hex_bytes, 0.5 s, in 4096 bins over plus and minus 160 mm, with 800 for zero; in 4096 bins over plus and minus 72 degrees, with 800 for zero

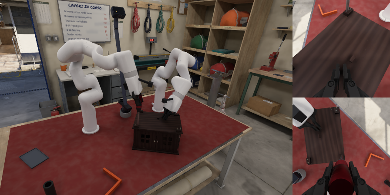R -22 402 816, 31 95 -7, -21 0 -98, 36. L 158 557 910, -50 80 -34, -55 0 83, 8. Camera 762, 2 42 91, 100 -5 0

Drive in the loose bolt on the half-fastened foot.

7F0803815800800800B33800800800800800800E74
